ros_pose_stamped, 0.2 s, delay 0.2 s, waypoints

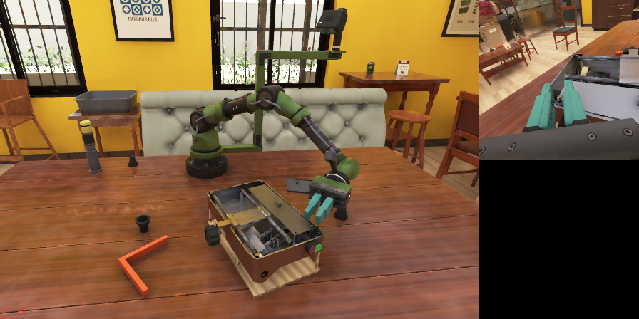R 540 244 134, 71 -68 -19, -70 -72 -1, 17. Camera 1075 -6 535, -90 12 -42, 13 99 1
pose: {position: {x: 0.5399, y: 0.2440, z: 0.1342}, orientation: {x: 0.714, y: -0.291, z: 0.591, w: 0.236}}
gripper: {position: 0.0173}

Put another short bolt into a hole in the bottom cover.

pose: {position: {x: 0.4828, y: 0.2670, z: 0.1318}, orientation: {x: 0.801, y: -0.258, z: 0.515, w: 0.165}}
gripper: {position: 0.0133}
